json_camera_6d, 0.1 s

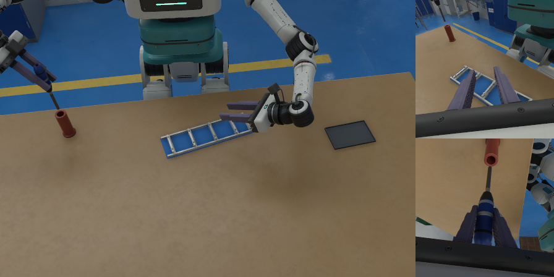R -500 -177 1319, 66 58 47, 26 -77 58, 30. L 64 -88 1350, -78 -7 62, 48 -70 52, 40. Base. Camera 1920, -5 -62 -78
{"right": {"position": [-0.500, -0.177, 1.319], "rotation": [-0.704, 0.265, 0.659, 0.258, -0.769, 0.585], "gripper": 0.030}, "left": {"position": [0.064, -0.088, 1.350], "rotation": [-0.403, -0.707, -0.582, 0.479, -0.704, 0.525], "gripper": 0.040}, "base": [0.000, 0.000, 0.000]}

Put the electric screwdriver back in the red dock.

{"right": {"position": [-0.498, -0.161, 1.341], "rotation": [-0.706, 0.263, 0.658, 0.259, -0.768, 0.585], "gripper": 0.000}, "left": {"position": [0.064, -0.087, 1.350], "rotation": [-0.402, -0.707, -0.582, 0.479, -0.704, 0.524], "gripper": 0.040}, "base": [0.000, 0.000, 0.000]}
